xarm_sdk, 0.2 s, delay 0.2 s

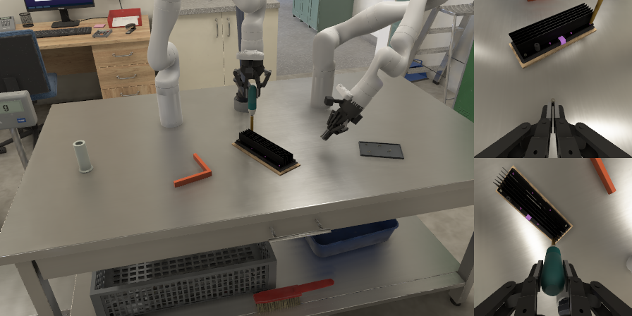R 289 -40 205, -1 0 -100, -36 -93 0, 31. L 432 199 75, -7 -58 -81, -99 12 1, 2. Camera 1579 -364 778, -82 17 -54, 21 98 -2
right.set_servo_cartesian([288.7, -40.3, 204.7, 179.9, 0.5, -21.0])
right.set_gripper_position(305)
left.set_servo_cartesian([431.6, 198.8, 75.1, 179.6, -35.5, -96.6])
left.set_gripper_position(19)

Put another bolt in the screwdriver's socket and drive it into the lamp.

right.set_servo_cartesian([287.7, -40.8, 195.9, 180.4, 0.4, -21.0])
right.set_gripper_position(0)
left.set_servo_cartesian([417.1, 108.6, 87.0, 180.0, -56.2, -105.7])
left.set_gripper_position(0)
